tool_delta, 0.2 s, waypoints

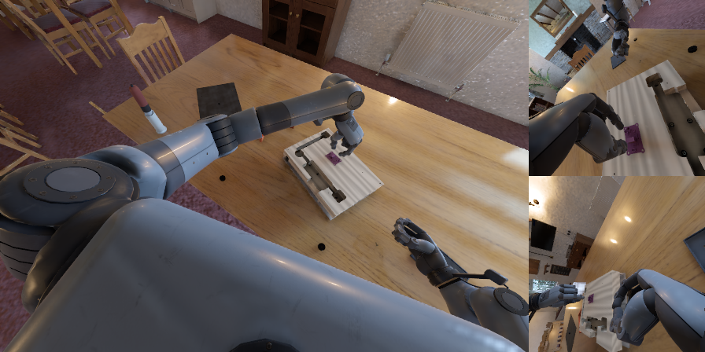R 378 527 122, -75 -1 67, 55 57 62, 0, tips 18 39 107, 24 50 109, 6 43 72, -13 41 64. L 268 529 388, -3 99 11, -81 -9 59, 8, tips 16 -29 124, 25 -63 125, 6 -44 74, -13 -40 66. Base. Head 21 62. Camera 647, 0 88 47, 100 0 0

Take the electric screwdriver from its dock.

R500500500t500500500i500500500m500500499r500500500 L498501490500500500500t501500500i500500500m500500500r500500500 B500500500
